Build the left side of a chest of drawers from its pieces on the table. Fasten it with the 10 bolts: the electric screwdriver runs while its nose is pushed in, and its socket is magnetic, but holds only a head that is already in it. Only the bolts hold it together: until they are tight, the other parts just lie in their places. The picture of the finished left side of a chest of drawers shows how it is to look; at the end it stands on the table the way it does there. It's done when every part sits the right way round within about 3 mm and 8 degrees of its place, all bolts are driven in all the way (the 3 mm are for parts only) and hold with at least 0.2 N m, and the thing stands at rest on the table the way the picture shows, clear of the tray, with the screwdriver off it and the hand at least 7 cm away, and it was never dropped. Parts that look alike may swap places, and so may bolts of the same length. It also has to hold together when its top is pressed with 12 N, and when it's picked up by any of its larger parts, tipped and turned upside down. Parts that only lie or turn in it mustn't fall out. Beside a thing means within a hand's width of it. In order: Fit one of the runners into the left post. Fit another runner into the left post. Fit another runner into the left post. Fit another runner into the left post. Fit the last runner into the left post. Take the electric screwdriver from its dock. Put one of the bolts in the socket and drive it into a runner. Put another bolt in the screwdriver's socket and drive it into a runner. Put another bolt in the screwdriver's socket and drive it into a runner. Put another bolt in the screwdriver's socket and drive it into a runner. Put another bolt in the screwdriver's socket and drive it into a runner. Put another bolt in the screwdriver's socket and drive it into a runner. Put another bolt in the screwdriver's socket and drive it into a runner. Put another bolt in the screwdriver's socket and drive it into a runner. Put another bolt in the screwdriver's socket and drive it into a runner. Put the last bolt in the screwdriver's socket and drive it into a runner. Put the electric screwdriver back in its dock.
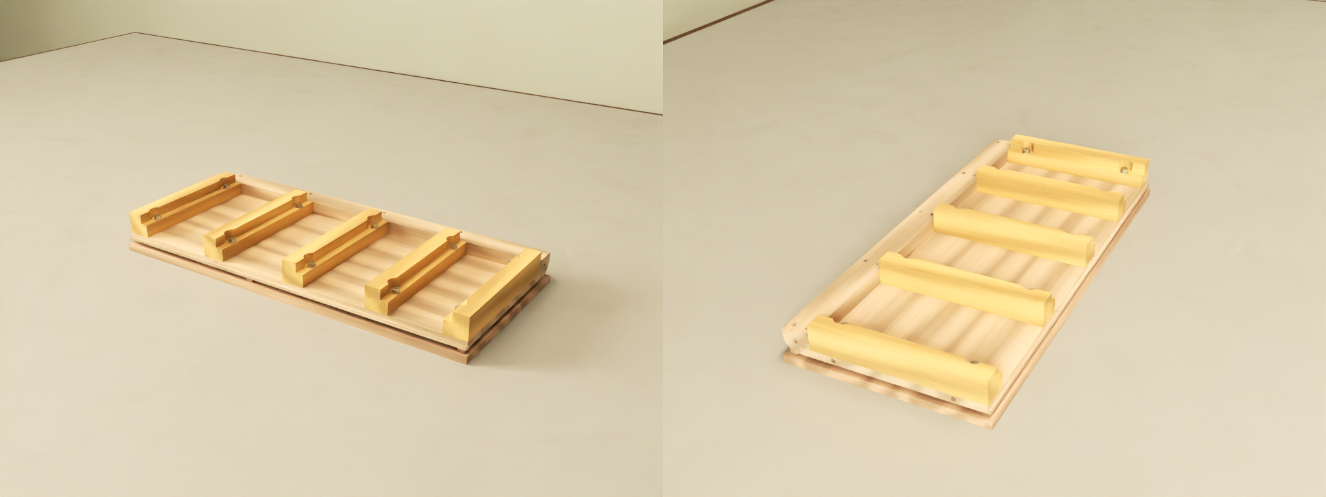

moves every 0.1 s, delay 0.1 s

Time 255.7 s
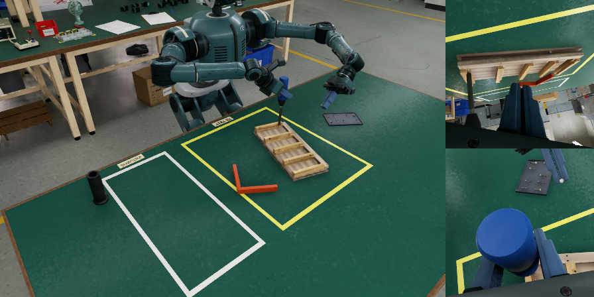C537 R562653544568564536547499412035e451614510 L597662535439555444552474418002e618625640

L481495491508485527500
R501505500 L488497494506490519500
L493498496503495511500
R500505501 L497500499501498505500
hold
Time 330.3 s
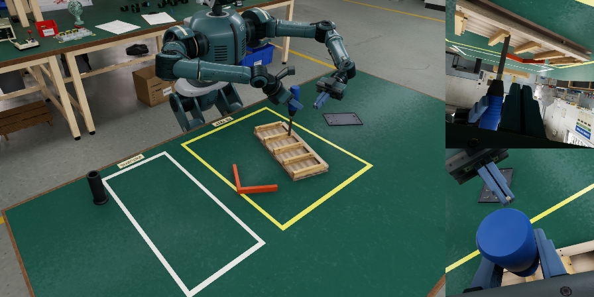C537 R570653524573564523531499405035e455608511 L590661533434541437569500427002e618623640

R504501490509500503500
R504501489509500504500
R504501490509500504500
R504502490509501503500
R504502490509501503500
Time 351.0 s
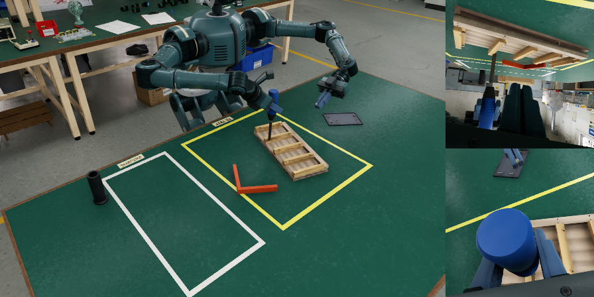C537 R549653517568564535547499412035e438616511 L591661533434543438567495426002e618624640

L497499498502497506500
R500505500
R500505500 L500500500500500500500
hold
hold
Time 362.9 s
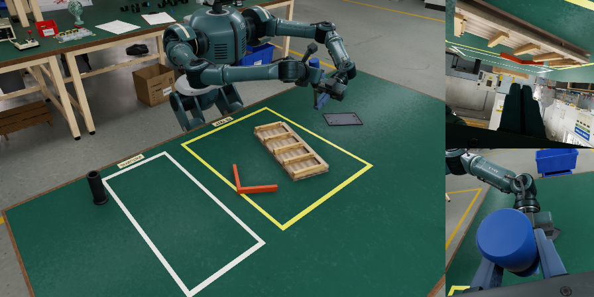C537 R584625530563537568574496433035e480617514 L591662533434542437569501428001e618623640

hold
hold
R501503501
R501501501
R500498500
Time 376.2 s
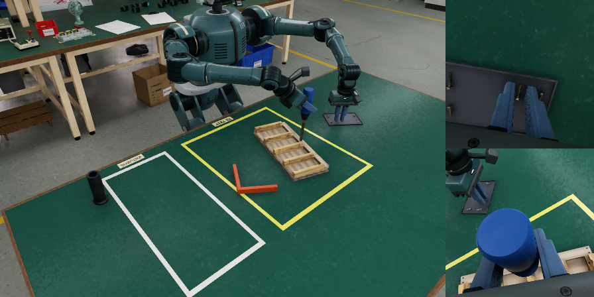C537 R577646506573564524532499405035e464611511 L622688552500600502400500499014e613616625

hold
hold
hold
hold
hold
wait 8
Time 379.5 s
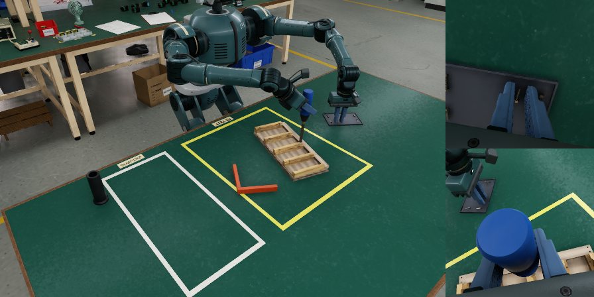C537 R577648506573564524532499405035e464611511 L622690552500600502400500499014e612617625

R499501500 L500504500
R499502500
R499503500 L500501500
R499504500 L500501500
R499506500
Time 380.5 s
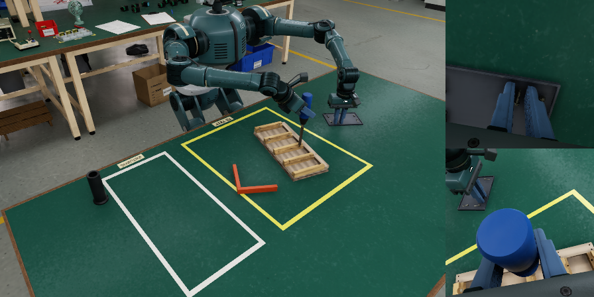C537 R577651506573564524532499405035e464613510 L622691552500600502400500499014e612617624

hold
hold
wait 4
L500500500500500500486
R500500500
R500501500
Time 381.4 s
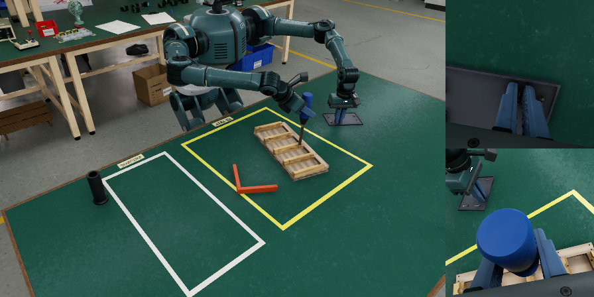C537 R577651506573564524532499405035e464613510 L622691552500600502400500499003e612617624

R500503500
R500504500
R500506500
R500508500
R500508500
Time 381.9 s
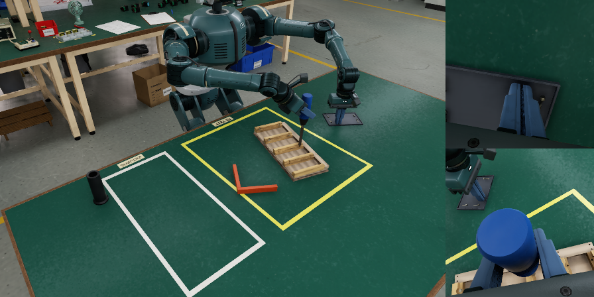C537 R577652506573564524532499405035e464613510 L622691552500600502400500499002e612617624

hold
hold
hold
L500498500
L500495500
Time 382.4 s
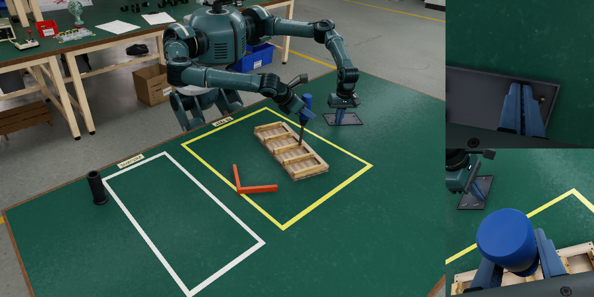C537 R577652506573564524532499405035e464614510 L622691552500600502400500499002e612617624

L500488500
R500507501 L499481499499499501500
L497477498498493503500
L493476497497486506500
L488478493494477510500e502491508
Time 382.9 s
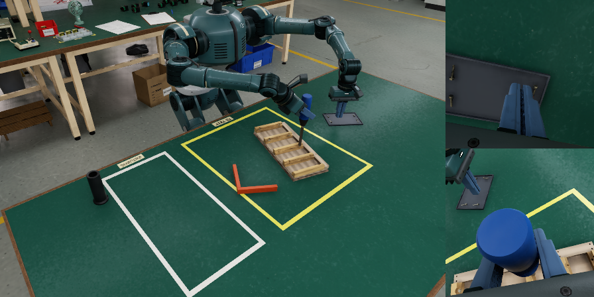C537 R577652506573564524531499405035e464614510 L620681552497600499400497491002e613614626

Re500498500 L484481489493469514500
L481483487493463518500e505500512
R500506501500500501500 L480484485494461521500
L481487487496462524500
R500506500 L481485486498463526500
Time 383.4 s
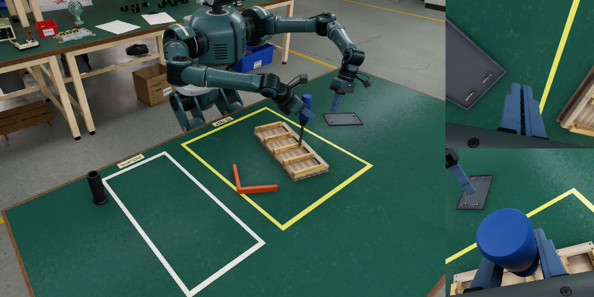C537 R577653506573564523531499405035e464613510 L610670545469592475438461432002e616613634

L481487487501464527500
L480488487503465529500
L479489487504467531500
L480490487506469533500e502508508
L480492487508472535500
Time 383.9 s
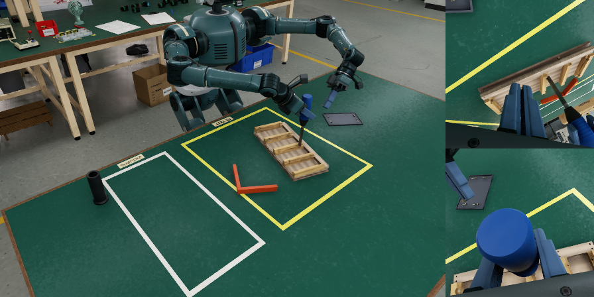C537 R577653506573564523531499405035e464613511 L600664538447570452518454413002e617617638

L480492487509474536500
R500506500 L482493488509478534500
L486495490508482530500
R500507500 L490497492506487522500
L493499496504493514500
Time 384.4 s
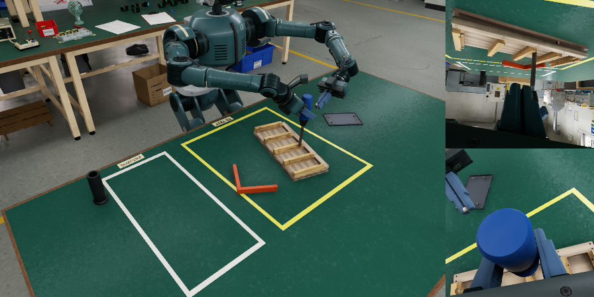C537 R577653506573564524531499405035e464614511 L591661533435543438567494426002e618624640

L496500498502497507500
L499500499501499503500
R499507500
hold
hold
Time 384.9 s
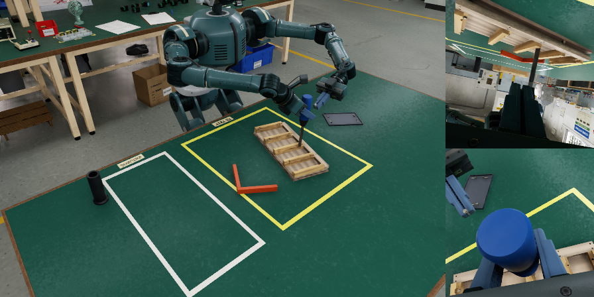C537 R577653506573564524531499405035e464614511 L590661533434540437569501428002e618625640

hold
hold
hold
R500507501
hold
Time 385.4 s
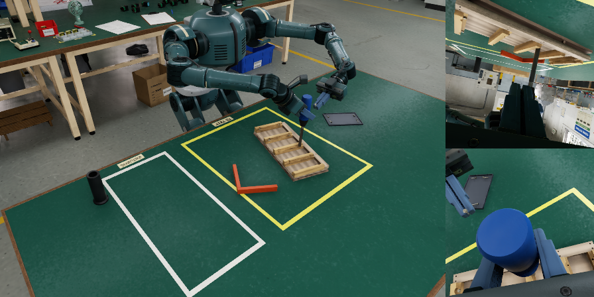C537 R577653506573564524531499405035e464614510 L590661533434540437569501428002e618625640

hold
R500507500
hold
hold
hold
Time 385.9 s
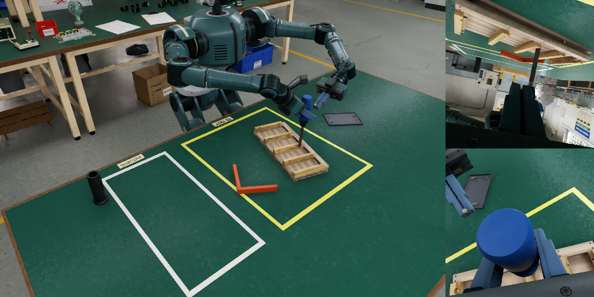C537 R577653506573564523531499405035e464614511 L590661532434540437569501428002e618625640

hold
hold
R500507500
hold
R500507500500500500500
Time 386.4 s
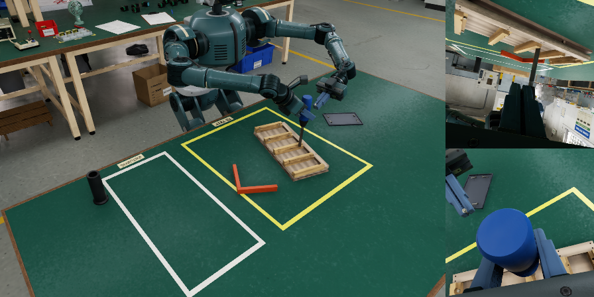C537 R577654506573564524531499405035e464614511 L590661533434540437569501428002e618625640

hold
hold
hold
R499506500
hold
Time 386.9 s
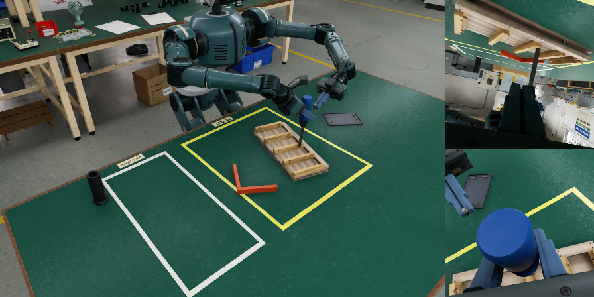C537 R577654506573564523531499405035e464614511 L590661533434540437569501428002e618625640

R500506500
hold
hold
hold
R500506500
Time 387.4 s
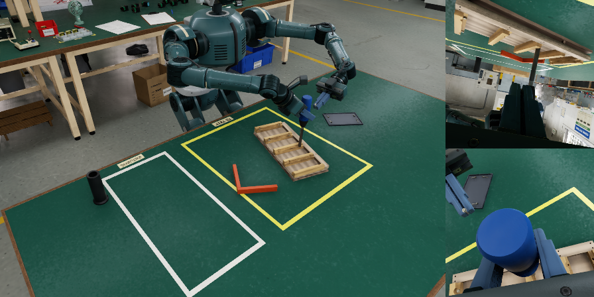C537 R577654506573564523531499405035e464614510 L590661533434540437569501428002e618625640

hold
hold
hold
hold
hold
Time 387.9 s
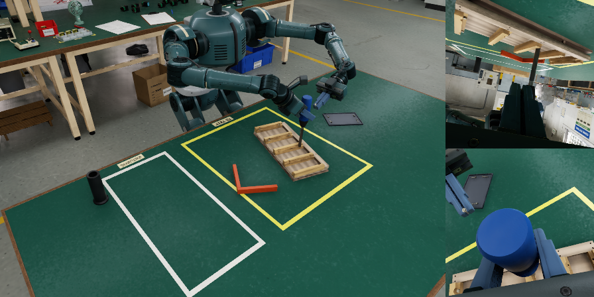C537 R577654506573564523531499405035e464614510 L590661532434540437569501428002e618625640

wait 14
R500504500
R500500500
R499498498502500500500
R497499493506500498500
R496499489509500497500
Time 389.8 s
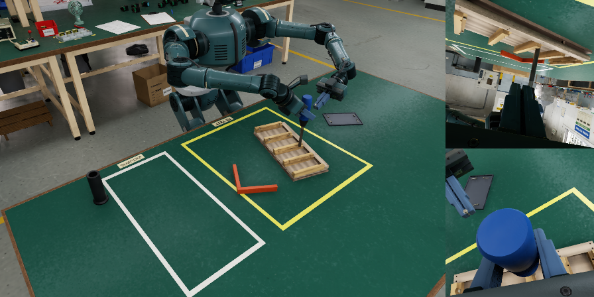C537 R576653505574562526532502405035e464616510 L590661532434540437569501428002e618625640

R496500488509500497500
R497500489509500498500
R497501489509501498500
R496501489509501497500
R495501489509500497500
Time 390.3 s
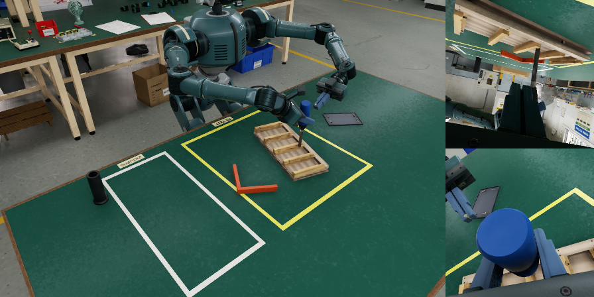C537 R574653499578551536532518407035e464623510 L590661532434540437569501428002e618625640

R496502489509500497500
R497502490509500498500
R497501492507500498500
R499498497
R500495500
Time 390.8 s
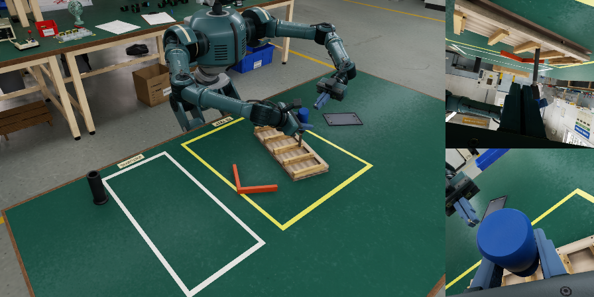C537 R573653494580542543533529410035e466628511 L590661532434540437569501428002e618625640

R500493500500500501500
R500490500
R501484502500500499500
R502476507499499498500
R504469513497498498500
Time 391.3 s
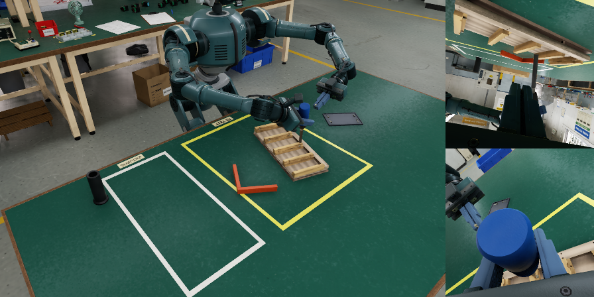C537 R573648495580542543533529410035e466626511 L590661532434540437569501428002e618625640

R506466521496497498500
R509464529496497497500
R510463533495496495500
R510466534495496495500e500482501
R510470534495496496500
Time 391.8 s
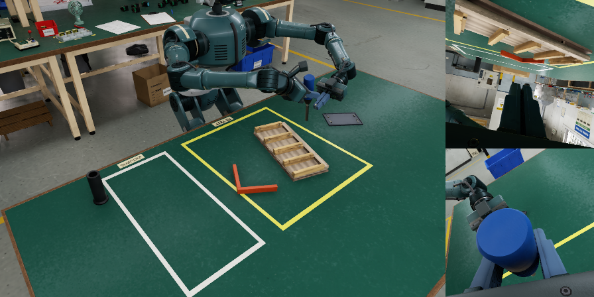C537 R578629509580541545540519410035e465618510 L590661532434540437569501428002e618625640

R510474534495496496500
R510480531496497496500
R510488526497497496500
R508496519497498497500
R506504512498499498500
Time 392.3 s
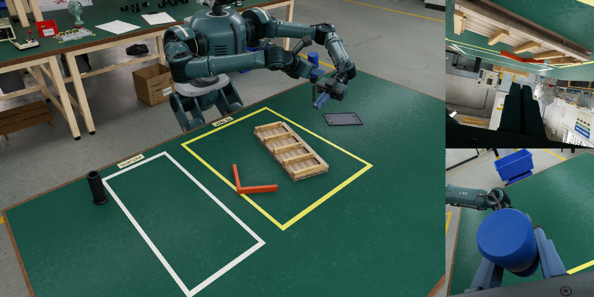C537 R584619526580539546547508412035e467611512 L590661532434540437569501428002e618625640

R504507507
R502508503
R501506501
R501505501 L500499500
R501504501
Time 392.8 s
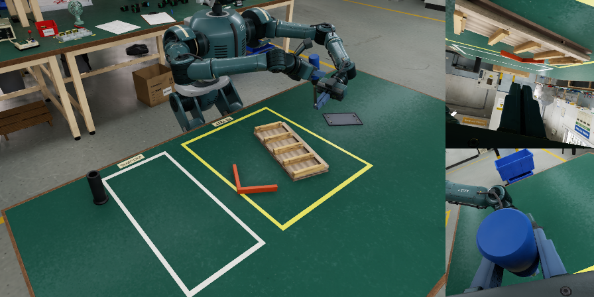C537 R585622528580539546547507412035e468613511 L590661532434540437569501428002e618625640

R501504501
hold
hold
hold
hold
hold
hold
R500500500
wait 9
R500500500
R500501498
hold
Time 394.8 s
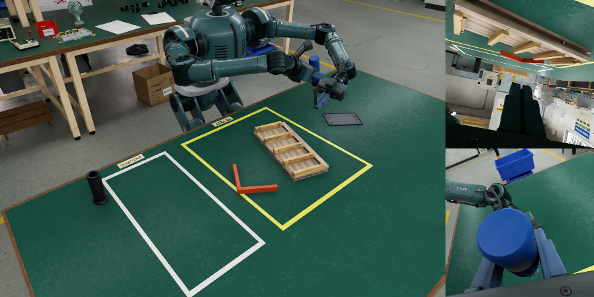C537 R586624528580539546547507412035e468613511 L590661532434541437569501428002e618625640

R501501498
hold
R500500499
R500500500499500500500
R500500501
R500502502
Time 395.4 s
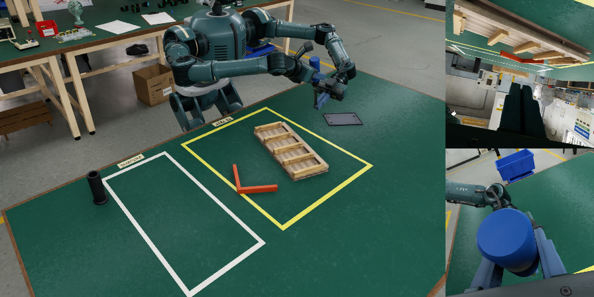C537 R586624527580538547548508412035e469614511 L590661532434541437569501428002e618625640

R500503502
R501505502
R502507502
R502507502
hold
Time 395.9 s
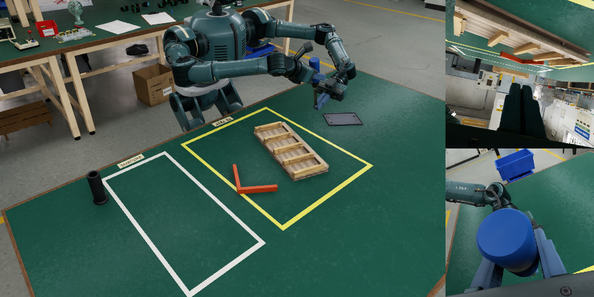C537 R586625528580538546548507412035e469614511 L591662533434541437569501428002e618625640

hold
hold
hold
hold
R501502501
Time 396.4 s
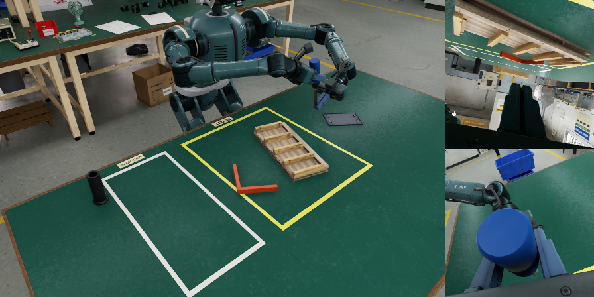C537 R586626528580538546548507412035e469615511 L591662532434541437569501428002e618625640

R500500500
R499498500
hold
hold
hold
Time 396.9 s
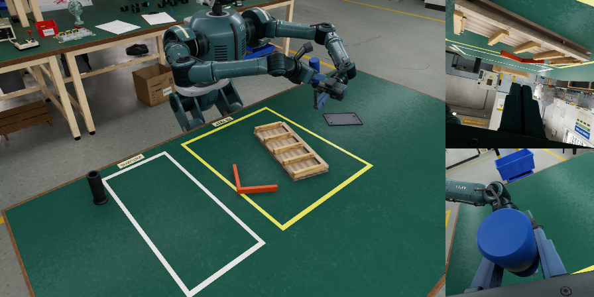C537 R586625528580538546548507412035e469614511 L590661532434541437569501428001e618625640

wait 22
L500500500500500500514
L500500500500500500513
hold
hold
L501500502
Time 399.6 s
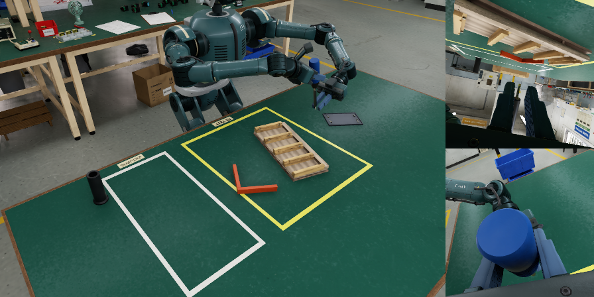C537 R586625528580539546548507412035e469614511 L590661532434541437569501428014e618625640

L503499504
R498499498 L507496508500500499500
R495500495499500501500 L511494512499501498500
R489501489497500502500 L516495515498503494500
R482503482496500504500 L521497517496507487500
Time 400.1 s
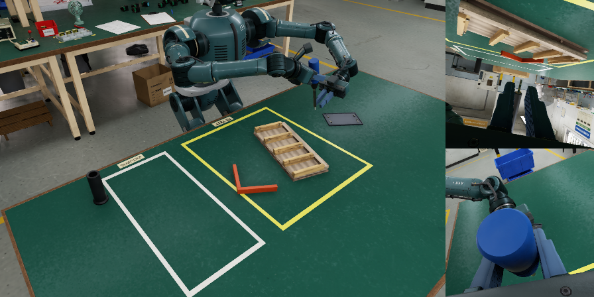C537 R585626527579539546548507412035e468614511 L593659535434541437569499427014e619624643

R475505476495500505500e483492498 L524500517494512478500
R471507471494500506500 L525505517492518470500
R468509468494500507500 L527508518491523465500
R468512467494500507500 L530510518491526464500
R470515470494500507500 L530511519493529465500
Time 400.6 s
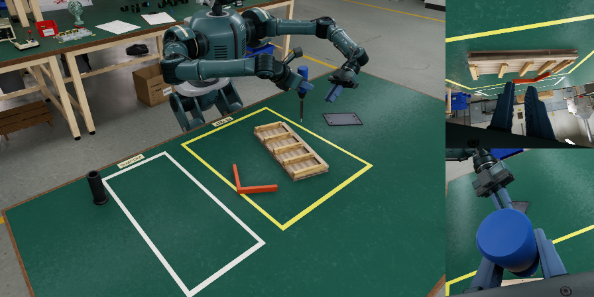C537 R569630512574553541547503412035e457611510 L609660545444565449530459414014e619618646

R473517473494500506500 L529513519495531467500e499489495
R478519478495500505500 L530514520496533469500
R483520484496500504500 L530515520498535470500
R490520491 L529516520501537472500
R495517496 L530515519503538475500
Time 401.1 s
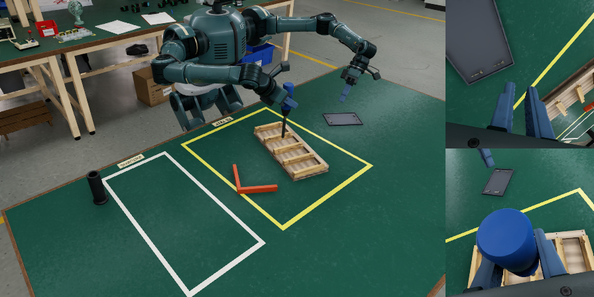C537 R557641499568564536547499412035e451613510 L625667556467590472448458426014e618614643

R499513500 L530516519504539477495
R500508501 L529518519506539479500
R500504501 L526519518507536483500
L521522514507529487500
L514523510506520491500
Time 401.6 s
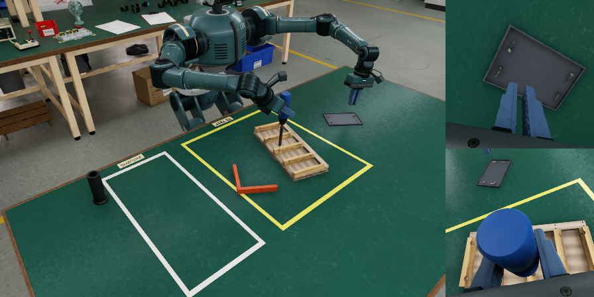C537 R556646499568564536547499412035e450615510 L638676565491599495404490475008e618615639

L507522506503511495500
L503518502501504498500
R500499500 L501513501
L500507500500500500500
hold
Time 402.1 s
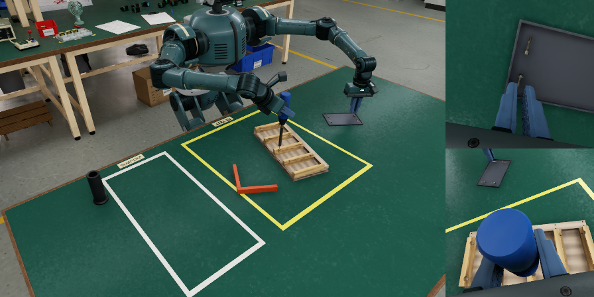C537 R556646499568564536547499412035e450615510 L642687568499600502400499494008e617619638

hold
hold
hold
hold
hold
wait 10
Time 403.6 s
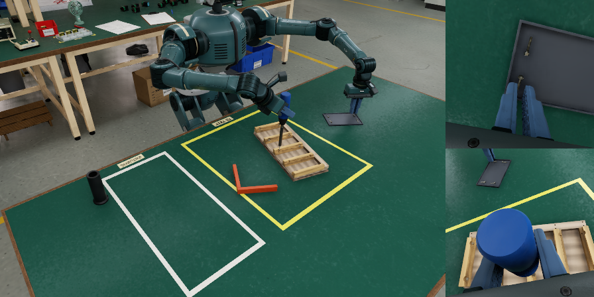C537 R556646499568564536547499412035e451615510 L642688568499600501400499494008e617619638

hold
hold
hold
hold
hold
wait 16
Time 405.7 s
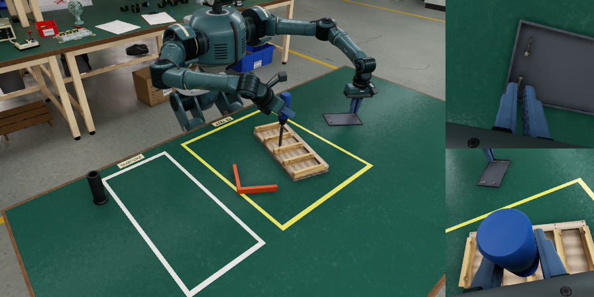C537 R556646499568564536547499412035e451615510 L642688568499600501400499494008e617619638

R499501500 L500501500
R499503500 L499504500
R499504500 L499505500
R500503500 L500505500
R500502500 L501505500
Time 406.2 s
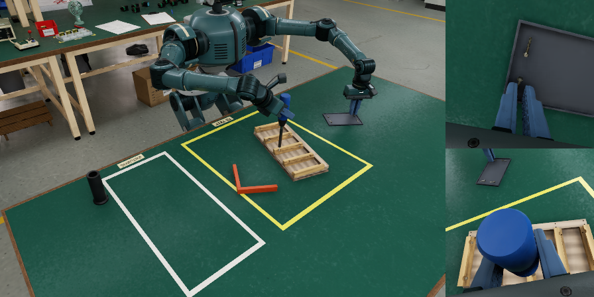C537 R556648499568564536547499412035e450616509 L642689568499600501400499494008e617620637

R499501500 L500504501
R499501500 L500502501
R499502499 L500502500
R499504499
R499505499
